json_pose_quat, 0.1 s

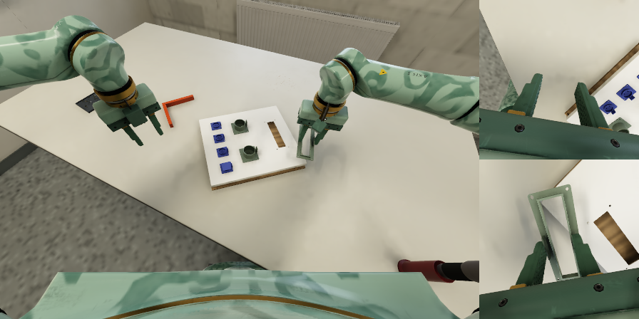R 512 -213 87, -1 0 -100, 26 97 0, 36. L 471 239 152, 1 0 -100, 64 -77 0, 46. Base. Head 0 58. Camera 175 0 507, 53 0 -85, 0 -100 0
{"right": {"position": [0.512, -0.213, 0.087], "rotation": [0.004, -0.130, -0.992, 0.001], "gripper": 0.036}, "left": {"position": [0.471, 0.239, 0.152], "rotation": [0.001, 0.941, 0.339, 0.003], "gripper": 0.046}, "base": [0.000, 0.000, 0.000], "head": [0.000, 1.013]}

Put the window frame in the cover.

{"right": {"position": [0.544, -0.172, 0.086], "rotation": [-0.001, -0.008, -1.000, 0.001], "gripper": 0.034}, "left": {"rotation": [0.002, 0.941, 0.339, 0.002]}}
